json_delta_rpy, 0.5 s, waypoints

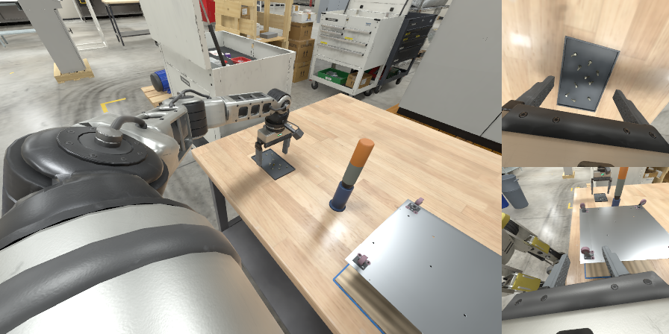R 346 -173 163, 3 89 -45, 99 5 16, 61. L 489 483 39, 0 1 -100, -100 2 0, 110. Base. Head 54 43. Camera 89 67 510, 43 60 -68, 81 -59 0

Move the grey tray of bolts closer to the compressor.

{"right": {"position": {"x": 0.0, "y": 0.0, "z": -0.1}, "rotation": {"roll": 0.1, "pitch": 0.1, "yaw": 0.0}}, "left": {"position": {"x": 4.3, "y": 0.4, "z": -30.6}, "rotation": {"roll": 0.1, "pitch": 0.1, "yaw": -0.7}}, "base": {"forward": 0.1, "left": 0.1, "turn_left": 0.0}}
